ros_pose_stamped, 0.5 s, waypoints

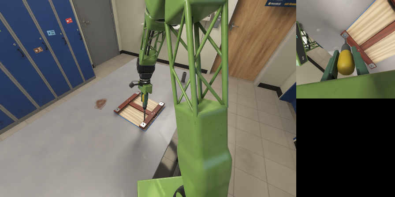R 583 163 205, -25 6 -97, 91 36 -21, 34. Base. Head -5 42. Camera 23 187 748, 74 -7 -67, -9 -100 0
pose: {position: {x: 0.5826, y: 0.1635, z: 0.2054}, orientation: {x: -0.566, y: -0.815, z: 0.044, w: 0.120}}
gripper: {position: 0.0344}
base: {forward: 0.0000, left: 0.0000, turn_left: 0.000}
head: {pan: -0.089, tilt: 0.733}

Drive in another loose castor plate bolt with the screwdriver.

pose: {position: {x: 0.6012, y: 0.1417, z: 0.1966}, orientation: {x: -0.748, y: -0.621, z: 0.087, w: 0.217}}
gripper: {position: 0.0223}
base: {forward: -0.0001, left: 0.0001, turn_left: 0.000}
head: {pan: -0.086, tilt: 0.734}
